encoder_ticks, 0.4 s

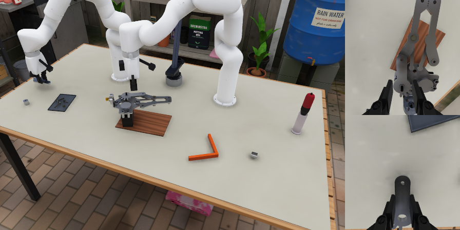R joints -8 17 -44 131 19 39 -155, 339 -689 68, 0 1 -100, 100 -3 0, 27. L joints 51 7 2 115 -1 58 -5, 361 -66 193, 1 0 -100, 86 52 1, 38. Camera 1286 499 881, -72 -28 -64, -37 93 0
1958,2244,1543,3533,2269,2489,290,27,2625,2125,2074,3353,2038,2708,1986,38

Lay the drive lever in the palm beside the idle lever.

1965,2233,1537,3534,2259,2495,298,0,2622,2119,2073,3361,2038,2707,1976,42
